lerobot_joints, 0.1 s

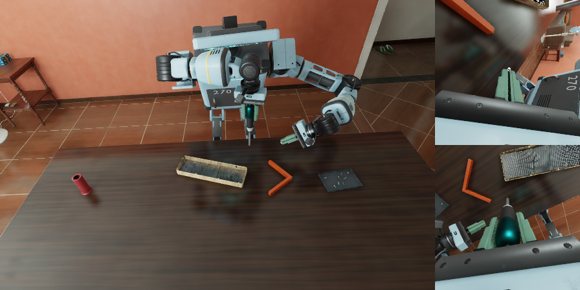R joints 151 3 -93 82 -62 92 94, 459 59 278, 1 0 -100, -27 -96 0, 34. L joints 74 68 -49 113 -57 72 -7, 405 221 80, -21 -77 -60, -52 -43 74, 2. Torso joints 327. Base. Camera 1240 -22 887, -72 -5 -69, 0 100 -8
{"right_j1.pos": 151.3, "right_j2.pos": 2.6, "right_j3.pos": -93.4, "right_j4.pos": 81.5, "right_j5.pos": -61.8, "right_j6.pos": 92.5, "right_j7.pos": 94.5, "right_grip.pos": 31, "left_j1.pos": 74.5, "left_j2.pos": 67.9, "left_j3.pos": -49.3, "left_j4.pos": 112.9, "left_j5.pos": -56.6, "left_j6.pos": 72.4, "left_j7.pos": -6.9, "left_grip.pos": 2, "t1.pos": 327.0, "forward.pos": 0.0, "left.pos": 0.0, "turn_left.pos": 0.0}

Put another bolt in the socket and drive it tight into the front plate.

{"right_j1.pos": 151.3, "right_j2.pos": 2.8, "right_j3.pos": -93.4, "right_j4.pos": 82.0, "right_j5.pos": -61.9, "right_j6.pos": 92.3, "right_j7.pos": 94.7, "right_grip.pos": 18, "left_j1.pos": 72.8, "left_j2.pos": 60.6, "left_j3.pos": -47.2, "left_j4.pos": 109.2, "left_j5.pos": -56.9, "left_j6.pos": 71.7, "left_j7.pos": -23.9, "left_grip.pos": 0, "t1.pos": 327.0, "forward.pos": 0.0, "left.pos": 0.0, "turn_left.pos": 0.0}
